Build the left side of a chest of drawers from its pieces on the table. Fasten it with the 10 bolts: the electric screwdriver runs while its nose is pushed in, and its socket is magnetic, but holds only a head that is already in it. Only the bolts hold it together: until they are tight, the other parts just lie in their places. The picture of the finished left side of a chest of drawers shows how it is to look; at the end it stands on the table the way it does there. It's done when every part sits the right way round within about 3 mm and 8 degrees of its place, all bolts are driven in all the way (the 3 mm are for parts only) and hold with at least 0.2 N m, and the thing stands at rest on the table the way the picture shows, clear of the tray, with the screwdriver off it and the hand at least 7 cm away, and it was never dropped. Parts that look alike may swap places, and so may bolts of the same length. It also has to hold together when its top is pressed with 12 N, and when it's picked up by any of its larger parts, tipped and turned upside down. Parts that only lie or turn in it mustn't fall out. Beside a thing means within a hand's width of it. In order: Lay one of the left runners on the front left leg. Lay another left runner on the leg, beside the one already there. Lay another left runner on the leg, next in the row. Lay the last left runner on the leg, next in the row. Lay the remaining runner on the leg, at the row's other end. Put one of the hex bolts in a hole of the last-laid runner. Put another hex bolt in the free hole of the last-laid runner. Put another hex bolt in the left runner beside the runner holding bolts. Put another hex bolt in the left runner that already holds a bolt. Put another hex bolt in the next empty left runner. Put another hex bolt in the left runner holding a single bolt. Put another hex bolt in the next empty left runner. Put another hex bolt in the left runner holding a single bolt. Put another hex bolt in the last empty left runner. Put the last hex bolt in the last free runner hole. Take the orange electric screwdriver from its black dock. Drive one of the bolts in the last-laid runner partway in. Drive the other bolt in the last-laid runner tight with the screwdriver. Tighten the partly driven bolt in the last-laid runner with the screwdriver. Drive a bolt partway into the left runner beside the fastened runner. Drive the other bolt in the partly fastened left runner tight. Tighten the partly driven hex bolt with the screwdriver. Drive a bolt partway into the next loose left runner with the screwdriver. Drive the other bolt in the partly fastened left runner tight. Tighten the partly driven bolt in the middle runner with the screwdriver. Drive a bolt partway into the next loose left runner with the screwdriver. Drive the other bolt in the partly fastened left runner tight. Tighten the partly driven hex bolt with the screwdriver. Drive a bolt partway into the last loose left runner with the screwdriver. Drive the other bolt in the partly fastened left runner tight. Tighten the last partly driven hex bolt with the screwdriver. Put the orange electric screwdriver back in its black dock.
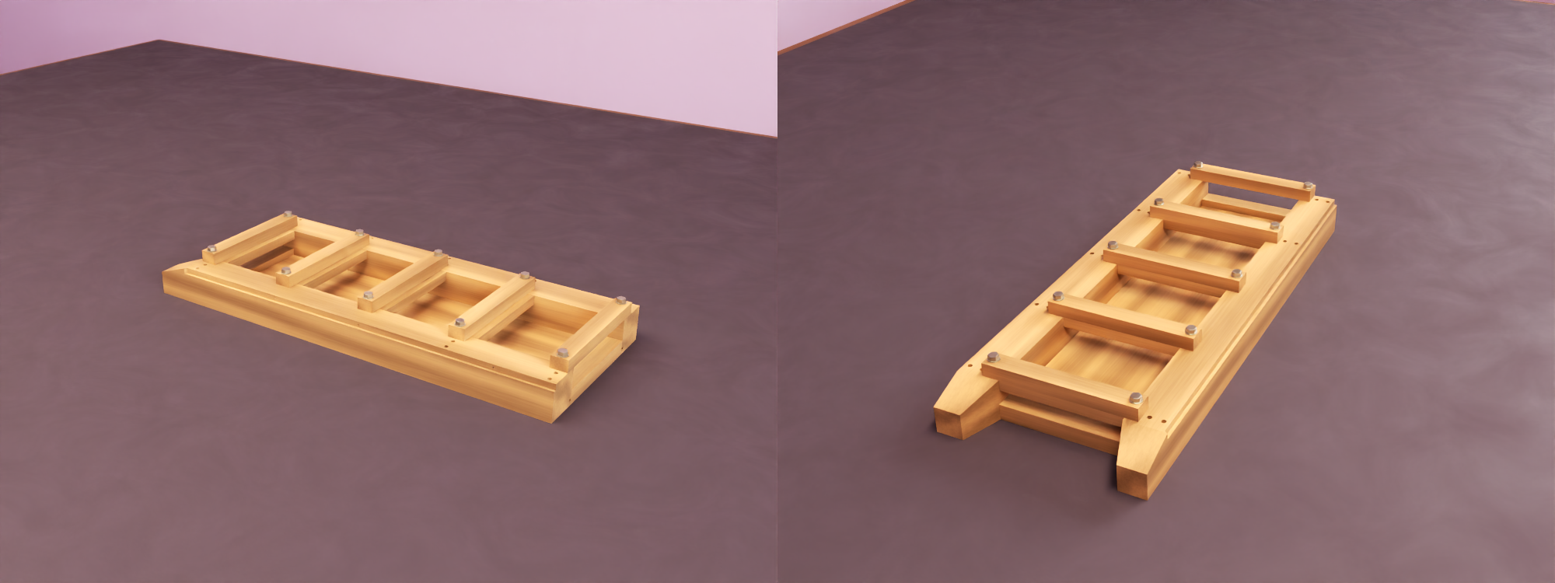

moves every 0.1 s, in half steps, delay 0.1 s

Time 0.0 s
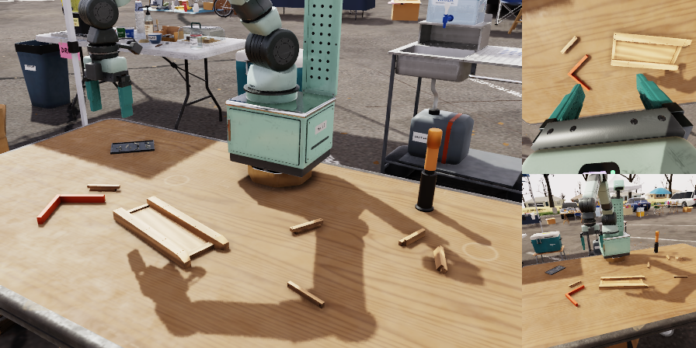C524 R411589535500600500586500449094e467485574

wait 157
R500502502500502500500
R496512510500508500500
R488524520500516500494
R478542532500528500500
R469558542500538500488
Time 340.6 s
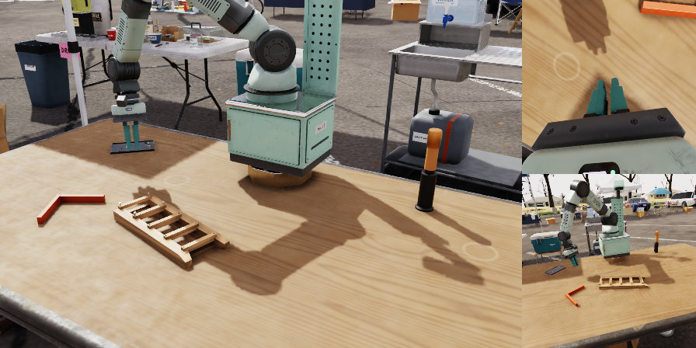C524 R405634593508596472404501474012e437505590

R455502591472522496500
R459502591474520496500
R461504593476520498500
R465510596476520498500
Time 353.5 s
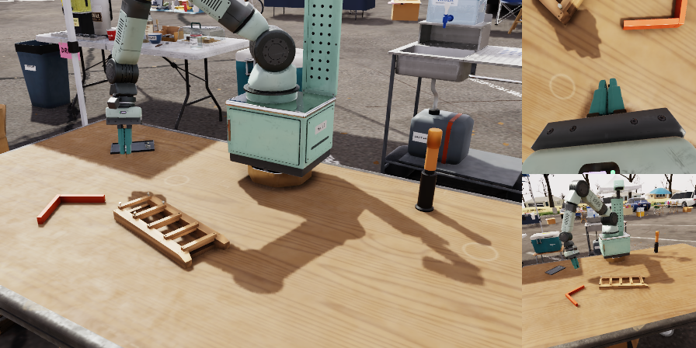C524 R404634579501596472401497484006e438504589

R539500411528486508500
R537500408528484508500
R535502406528484510500
R533502408528486510500
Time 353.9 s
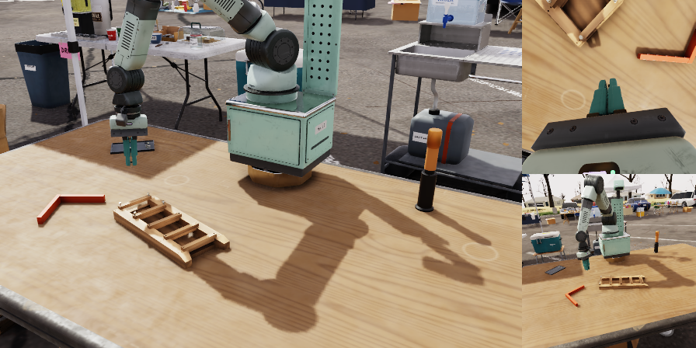C524 R412634560498600493404496473006e451502562

R535500408528486512500
R539500407528486512500
R541504405526486514500
R539508407524486514500
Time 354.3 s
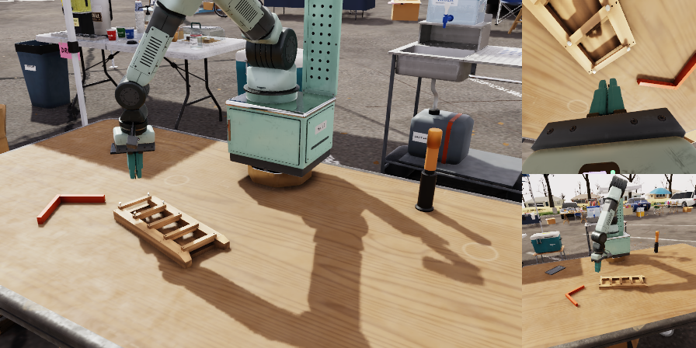C524 R420634540489598513408495462006e475510534

R541508405524486514500
R541506407524488514500
R539508409524488514500
R539514411522488514500
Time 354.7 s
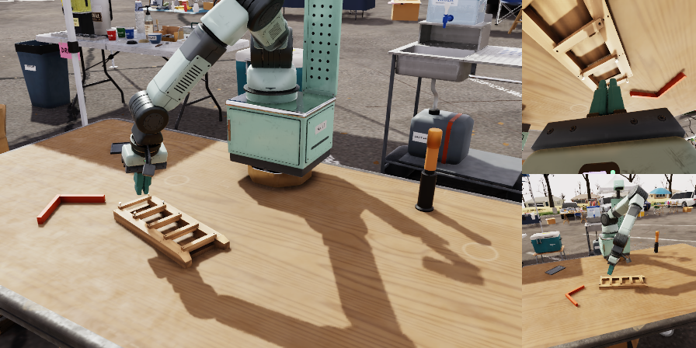C524 R428635520476593529413493452006e500525518

R533522428516490512500
R525530450512492508500
R514532472506496504500
R504528490502498502500
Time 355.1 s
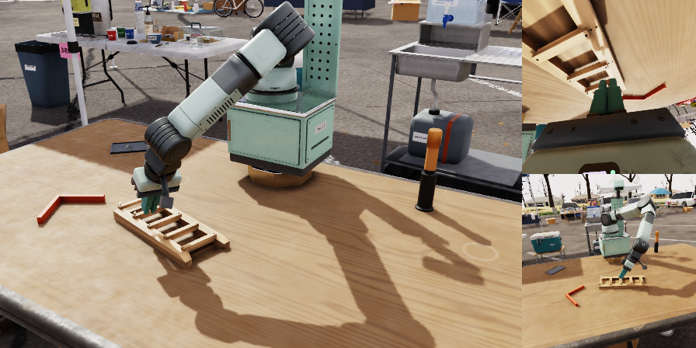C524 R436639504466586539417492444006e514541513

R502516498
hold
R500500500
hold
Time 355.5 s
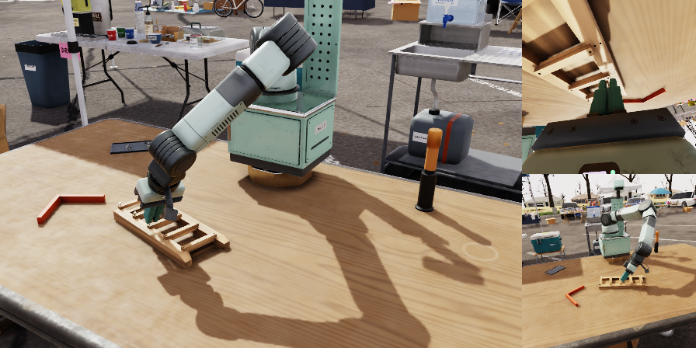C524 R436643503465585539418492443006e515545512

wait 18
R500506498
R498512498
R498512500
R500510500
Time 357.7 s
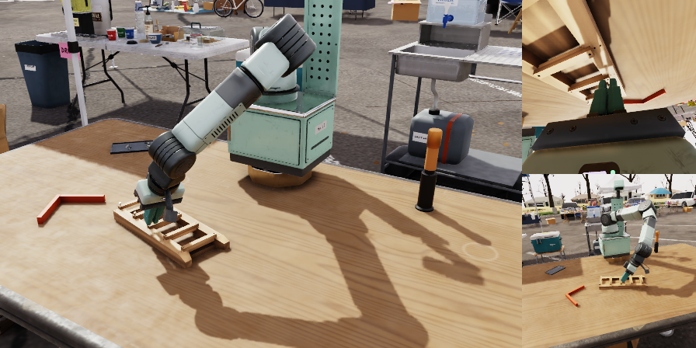C524 R436644502465585539418492443006e514546512

R500506500
hold
hold
hold
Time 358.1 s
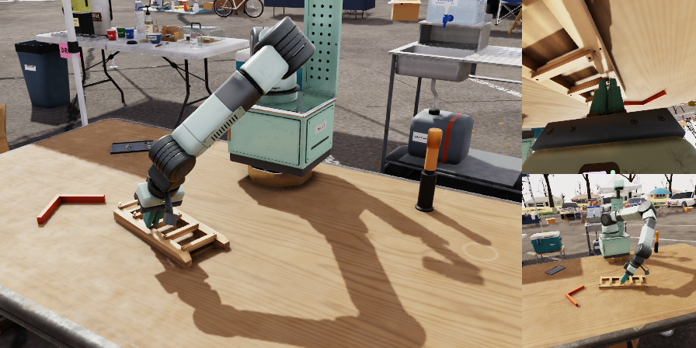C524 R436646502465585539418492443006e514547512

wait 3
R500502500
R500504500
R500506500
R500506500
R500506500
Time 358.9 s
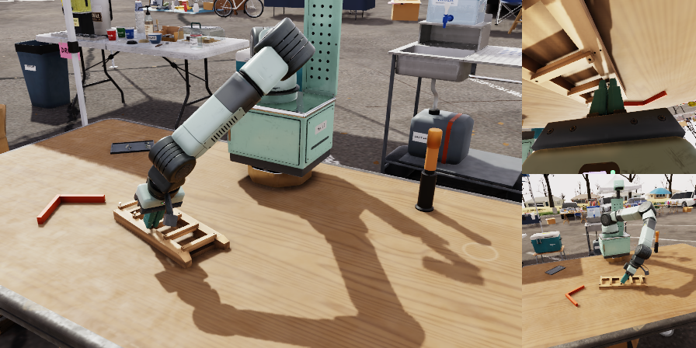C524 R436647502465585539418492443006e514547512

R500506500
R500506500
R500504500
R500504500
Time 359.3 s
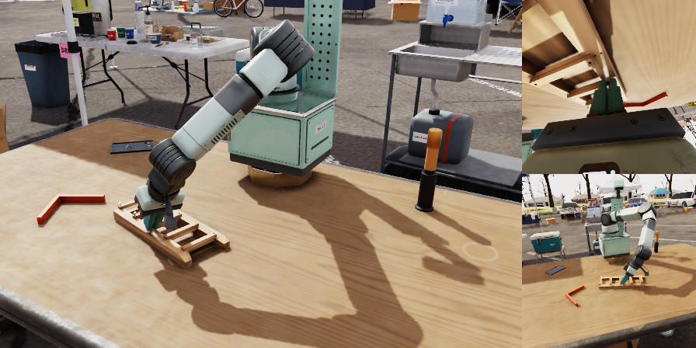C524 R436648502465585539418492443006e514548511

hold
hold
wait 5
Re492492500
R500502500500500500514
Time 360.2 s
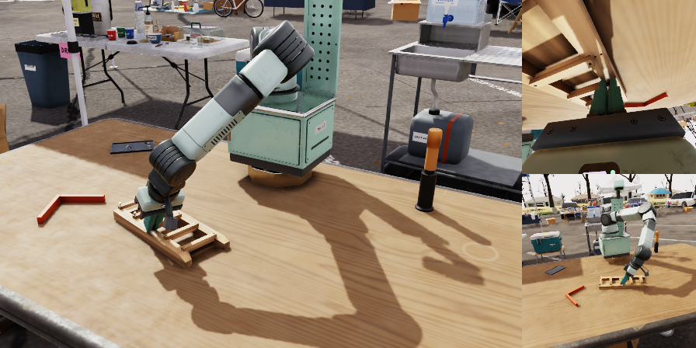C524 R436648502465585539418492443006e513549511

R500500500500500500507
hold
hold
hold
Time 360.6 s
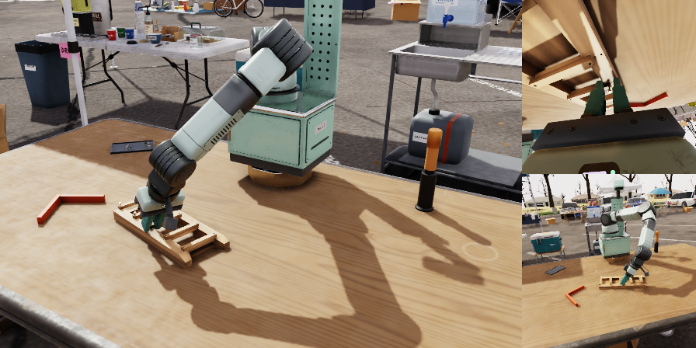C524 R436648502465585539418492443013e512548511

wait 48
R500496500
R500482500
R500466506502502496500
R494456524500504488500
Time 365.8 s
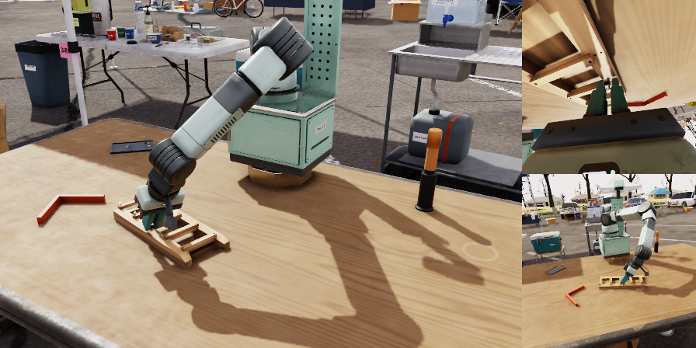C524 R436647502465585539418492443013e513547512

R483454548496506482500
R475468574490510482500
R469484590484512486500
R467494594482512488500
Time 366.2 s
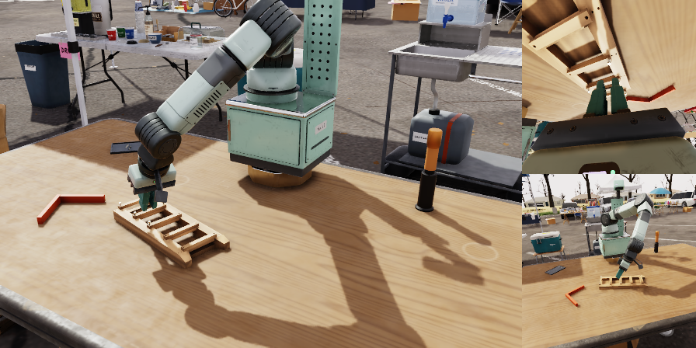C524 R433638512476589538415499447013e505533515

R469496590480512488500
R469496590478514488500
R469494590478514490500
R467494596478516490500
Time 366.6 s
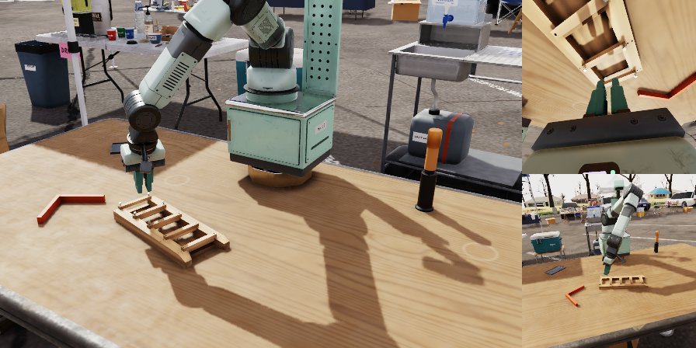C524 R426637532487596526410500456013e486519524

R467494598476516490500
R469494598474516490500
R473496594474514492500
R467498596474514492500
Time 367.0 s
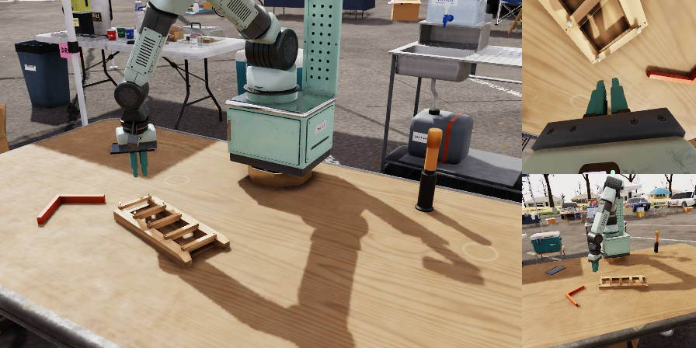C524 R419636553497600509406500467013e462507545

R461500597474516492503
R463502592474516492500
R467500590474516494500
R467496588474516496496
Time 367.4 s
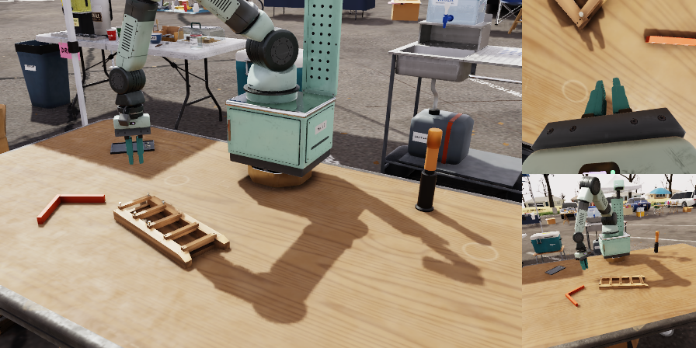C524 R412636573503599489403500477016e443503574

R465492586474514496500
R467492588474514496500
R467494594474514498500
R467496594476514498500
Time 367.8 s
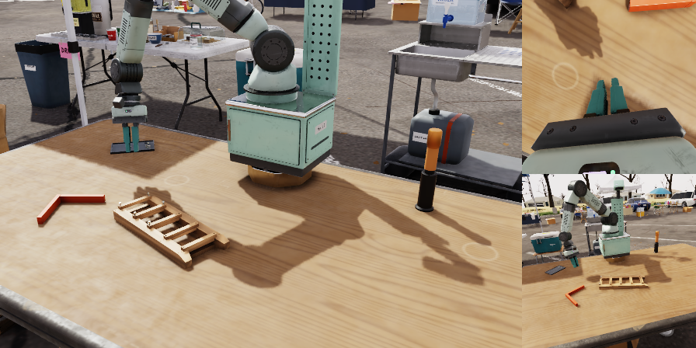C524 R404635592504595470401500488012e436505599

R465498594476514498500
R467502598476514498500
R469504602478514500500
R469504602478512502500
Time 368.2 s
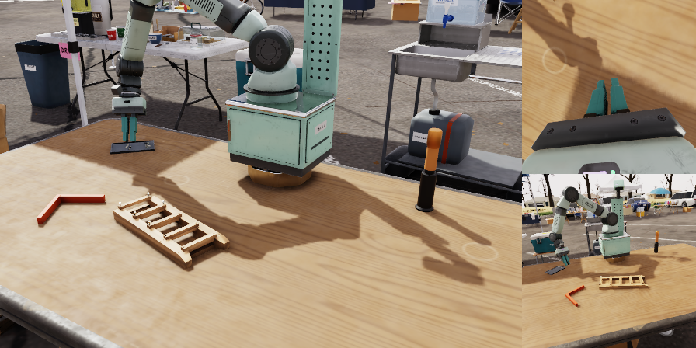C524 R397634612501588453400500499012e433512619

R471506596478512502500
R473510594480512502500
R477514590482512502500
R483518596480512502500
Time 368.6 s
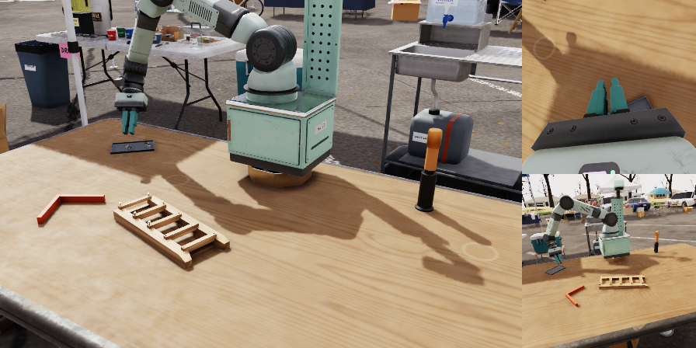C524 R391635633496580440400500508012e432524637

R485518594480510504500
R485524594482510504500
R483530588484510502500
R485534576486508502500
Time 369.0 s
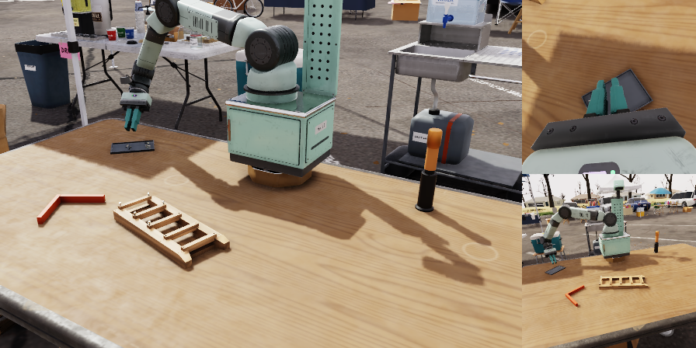C524 R387639654489570429401500515012e435542653

R487534556490506504500
R492532530
R498526512498504502500
R498514502
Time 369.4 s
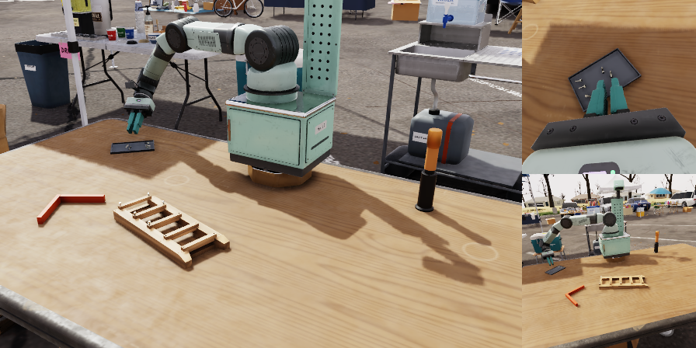C524 R385647667485564425402500520012e439562662

hold
hold
hold
hold
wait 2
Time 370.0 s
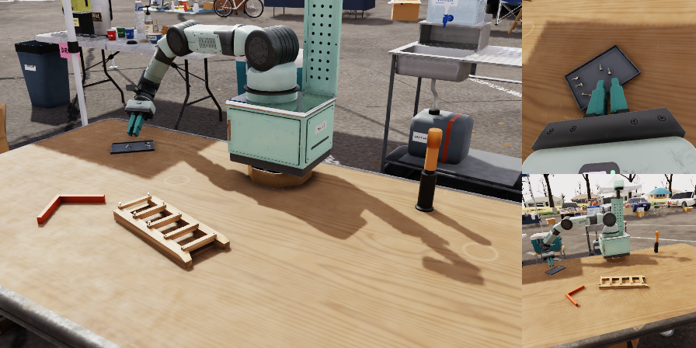C524 R384648667484564425402500521012e439563663

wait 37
R498500494
R496502482500498500500
R492502470
R490502464500496500500
R491504462
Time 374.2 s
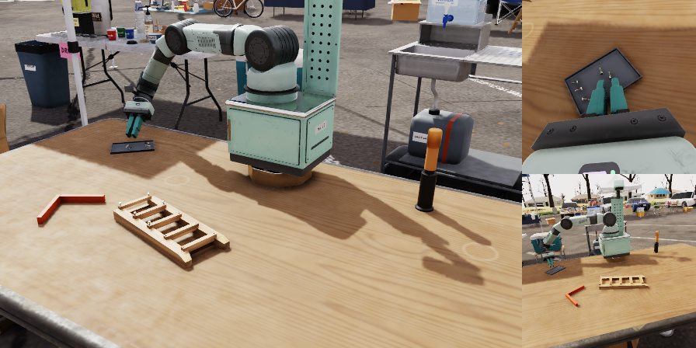C524 R384649663485564424402500520012e438562661

R490508464500498498500
R492510470
R496514486500498500500
R498514494
